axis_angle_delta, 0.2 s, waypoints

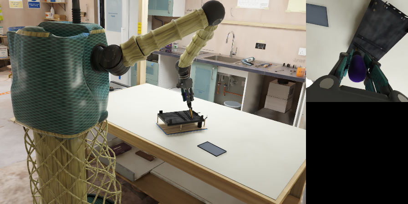R 580 -456 222, 18 -20 -96, 53 85 -8, 32. Base. Camera -1063 -977 800, 85 40 -34, 44 -90 4

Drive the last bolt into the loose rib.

position: -0.9 1.0 -0.4; rotation: -0.37 -0.55 -0.75 8.7; gripper: 0.0
base: 0.0 0.0 0.0
